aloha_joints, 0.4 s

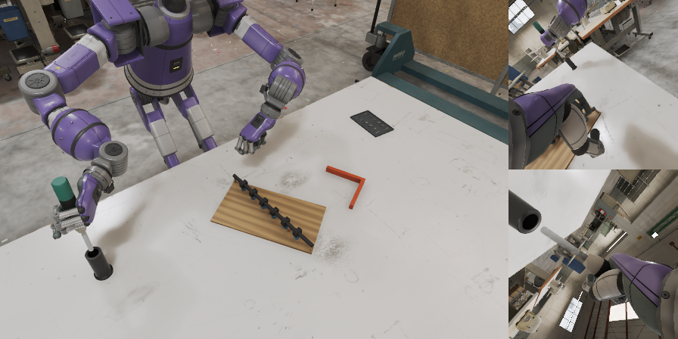R joints 103 68 -89 87 -11 -74 16, 588 -599 995, -1 -100 1, 100 -1 0, 0, tips 35 63 103, 20 37 69, 5 36 68, -9 33 63. L joints 88 24 -56 87 82 -76 -38, 523 -4 852, 0 0 -100, -3 100 0, 20, tips 17 -22 106, 17 -71 108, 6 -43 74, -10 -40 66. Torso joints 368. Base. Camera 1210 -524 1596, -57 44 -69, 61 79 1
[1.542, 0.425, -0.977, 1.522, 1.423, -1.328, -0.670, 0.21, 0.017, -0.022, 0.106, 0.017, -0.071, 0.108, 0.006, -0.043, 0.074, -0.010, -0.040, 0.066, 1.804, 1.186, -1.549, 1.523, -0.186, -1.290, 0.277, 0.00, 0.035, 0.063, 0.103, 0.020, 0.037, 0.069, 0.005, 0.036, 0.068, -0.009, 0.033, 0.063, 0.368, 0.000, 0.000, 0.000]

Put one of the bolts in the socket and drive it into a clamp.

[1.542, 0.425, -0.978, 1.522, 1.423, -1.329, -0.670, 0.21, 0.016, -0.022, 0.107, 0.017, -0.071, 0.108, 0.006, -0.043, 0.074, -0.010, -0.040, 0.066, 1.824, 1.200, -1.533, 1.543, -0.165, -1.290, 0.242, 0.00, 0.034, 0.064, 0.102, 0.021, 0.046, 0.057, 0.005, 0.043, 0.057, -0.010, 0.043, 0.053, 0.368, 0.000, 0.000, 0.000]
